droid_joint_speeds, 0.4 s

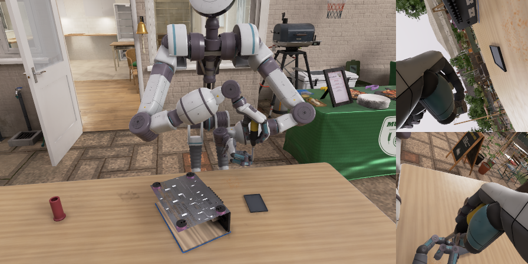R joints 51 23 -60 127 40 -85 25, 452 128 257, -2 0 -100, 57 82 -1, 24, tips 20 34 152, 34 76 154, 8 80 153. L joints 49 34 -105 118 -51 -115 26, 459 134 131, 57 81 -15, -82 55 -15, 0, tips 24 -50 133, 28 -66 135, 9 -54 86. Torso joints 560. Base. Camera 1485 -258 782, -90 11 -42, 13 99 -1

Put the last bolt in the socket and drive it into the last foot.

[0.06, -0.02, 0.04, 0.04, 0.06, -0.08, 0.03, 0.93, 0.000, 0.000, 0.000, 0.000, 0.000, 0.000, 0.000, 0.000, 0.000, 0.00, 0.00, 0.00, -0.01, 0.00, 0.00, 0.00, 1.00, 0.000, 0.000, 0.000, 0.000, -0.004, 0.002, 0.000, 0.000, 0.000, 0.000, 0.000, 0.000, 0.000]
